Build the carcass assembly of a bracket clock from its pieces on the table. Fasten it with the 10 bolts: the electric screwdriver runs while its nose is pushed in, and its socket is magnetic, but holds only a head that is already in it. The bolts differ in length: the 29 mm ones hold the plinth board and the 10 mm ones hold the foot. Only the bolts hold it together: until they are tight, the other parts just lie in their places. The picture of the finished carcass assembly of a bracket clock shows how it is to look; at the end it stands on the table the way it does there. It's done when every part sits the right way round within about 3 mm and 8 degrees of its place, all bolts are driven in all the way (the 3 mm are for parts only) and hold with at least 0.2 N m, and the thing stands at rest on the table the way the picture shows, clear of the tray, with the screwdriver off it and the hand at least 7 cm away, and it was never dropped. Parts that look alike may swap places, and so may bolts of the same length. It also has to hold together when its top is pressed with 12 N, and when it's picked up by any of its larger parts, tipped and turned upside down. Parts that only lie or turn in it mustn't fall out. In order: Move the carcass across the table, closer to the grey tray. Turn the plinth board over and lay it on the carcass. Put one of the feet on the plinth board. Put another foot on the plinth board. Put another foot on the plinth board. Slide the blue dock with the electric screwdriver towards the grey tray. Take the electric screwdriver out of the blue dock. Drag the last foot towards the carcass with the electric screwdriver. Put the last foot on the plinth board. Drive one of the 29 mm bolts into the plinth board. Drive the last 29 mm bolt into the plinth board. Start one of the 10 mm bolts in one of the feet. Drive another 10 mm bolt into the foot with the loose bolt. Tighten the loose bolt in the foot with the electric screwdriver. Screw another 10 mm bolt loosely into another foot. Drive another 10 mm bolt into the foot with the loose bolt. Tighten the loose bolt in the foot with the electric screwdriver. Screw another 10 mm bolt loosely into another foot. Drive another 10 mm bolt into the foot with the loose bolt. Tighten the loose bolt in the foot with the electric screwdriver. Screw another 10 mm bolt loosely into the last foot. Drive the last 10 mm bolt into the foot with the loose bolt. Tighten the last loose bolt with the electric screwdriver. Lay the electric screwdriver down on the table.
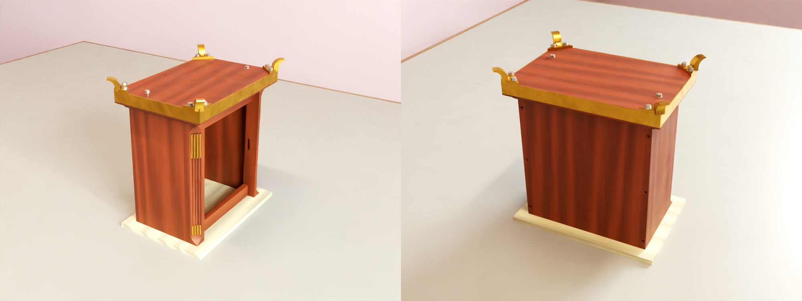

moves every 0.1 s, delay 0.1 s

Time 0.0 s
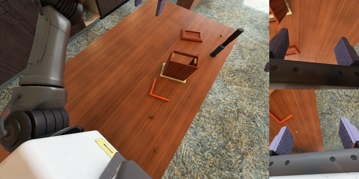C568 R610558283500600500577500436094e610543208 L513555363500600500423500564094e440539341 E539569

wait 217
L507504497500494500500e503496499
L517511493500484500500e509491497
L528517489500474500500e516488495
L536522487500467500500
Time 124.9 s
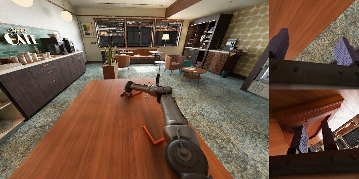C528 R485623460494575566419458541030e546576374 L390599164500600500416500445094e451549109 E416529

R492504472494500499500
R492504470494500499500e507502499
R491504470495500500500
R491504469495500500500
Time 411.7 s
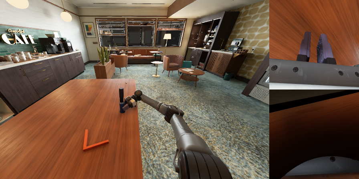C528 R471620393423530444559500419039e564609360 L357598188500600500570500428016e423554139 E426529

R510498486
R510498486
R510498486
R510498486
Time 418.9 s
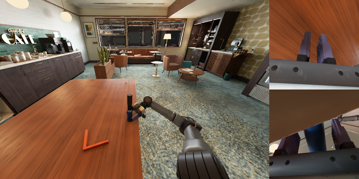C528 R489622372423529444559500419066e586621346 L357599188500600500570500428016e423554140 E426529

R515495510
R515493511
R516491512
R516489512
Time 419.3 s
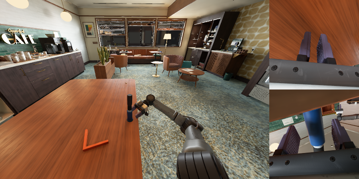C528 R495619376423529444559500419066e587620345 L357599188500600500570500428016e423554140 E426529

R515489511
R510492508
R505497503
R501499500
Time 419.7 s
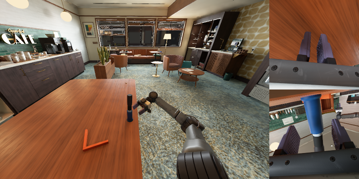C528 R500615380423529444559500419066e588619346 L357599188500600500570500428016e423554140 E426529

Re502497501
hold
hold
hold
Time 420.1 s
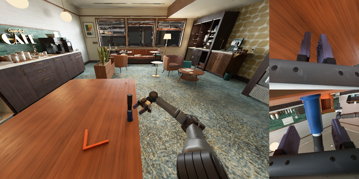C528 R500615380423529444559500419066e589618346 L357598188500600500570499428016e423554140 E426529

hold
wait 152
R500499500 L500499500
R500494500e500494500 L500494500
R500487500e500487500 L500487500e500486500
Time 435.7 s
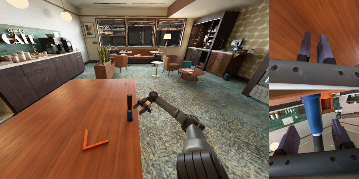C528 R500615380423529444559500419066e589618346 L357598188500600500570499428016e423554140 E426529

R500480500e500479500 L500479500e500479500
R500475500e500474500 L500475500e500474500
R500470500e500469500 L500470500e500470500
R500468500e499467499 L500468500e499468500
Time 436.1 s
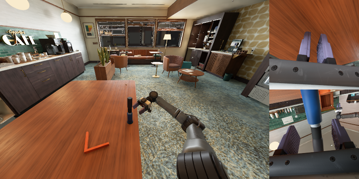C528 R500614380423529444559500419066e589617346 L357598188500600500570500428016e423553140 E426529

R500467501e498466498 L500467500e499467499
R500469500e497467497 L500470500e498468498
R500474500e497470496 L500474501e497471498
R500479500e496475495 L500478501e496476497
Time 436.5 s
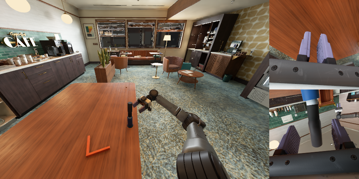C528 R500611380423529444559500419066e590614347 L357594188500600500570500428016e424550140 E426529

R500485500e495482495 L500485500e496483497
R500493500e496490495 L500493500
Le497497498
hold
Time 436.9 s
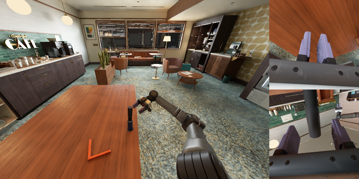C528 R500614380423529444559500419066e589617346 L357597188500600500569500428016e423552140 E426529

L500501499
hold
hold
hold
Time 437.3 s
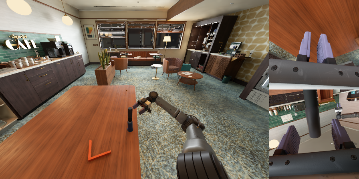C528 R500615380423529444559500419066e589618346 L357599188500600500570499428016e423554140 E426529

hold
hold
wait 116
R501494501
R504480503
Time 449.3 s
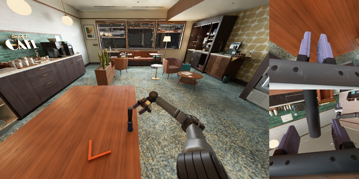C528 R500615380423529444559500419066e589617346 L357598188500600500570500428016e423554140 E426529

R505467505503497499504
R502460505511491497500
R497464505519484495500
R491476503525479493500
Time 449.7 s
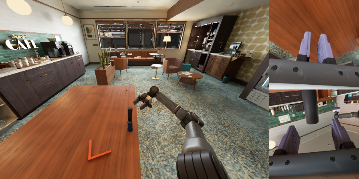C529 R502603382427535442563504423066e587612350 L357598188500600500570499428016e423554140 E426529

R486487502528476492500
R484494501529475491500
R484496502529475491500
R485496503529475491500
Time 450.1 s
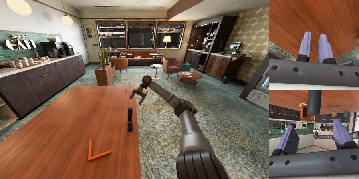C528 R497596383452565441586520453070e577595360 L357598188500600499570499428016e423554140 E426529

R485495504529475491500
R485495505529475491500
R484495505529475491500
R484494505529476492500
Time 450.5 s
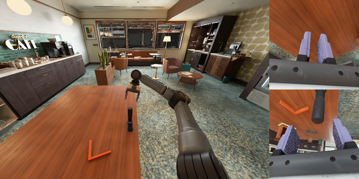C528 R491595385482591463598519497070e566581365 L357598188500600499570499428016e423554140 E426529

R485494505525479493500
R488495505519484495500
R492497503513489496500
hold
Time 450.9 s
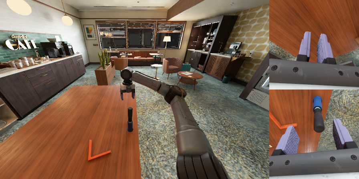C528 R485592387499600495595503531070e559572367 L357598188500600499570499428016e423554140 E426529

hold
hold
hold
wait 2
R500500500500499500500
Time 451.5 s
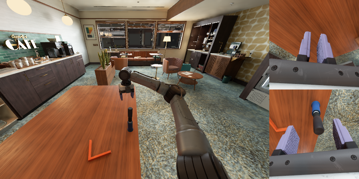C528 R484592387500600500593500536070e559571367 L357598188500600500570500428016e423554140 E426529

R499500499500497500500
R497499497500494500500
R495499495500490500500
R494500493501486501500
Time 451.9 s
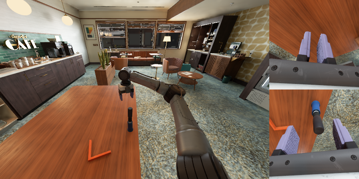C528 R483592386500600500591500541070e558571367 L357598188500600500570500428016e423554140 E426529

R493500492501483501500
R493499491501480500500e497492500
R492499490501477499500
R493499489501475500500e498488499
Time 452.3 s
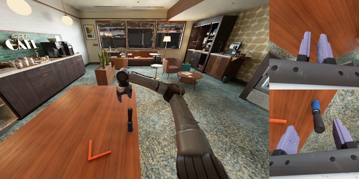C529 R480593383500600501577499564070e557570367 L357599188500600500570500428016e423554140 E426529

R495500489501473499500
R497498489501472499500e501486497
R498500490500471499500e503484497
R501497491500470500500e506483496
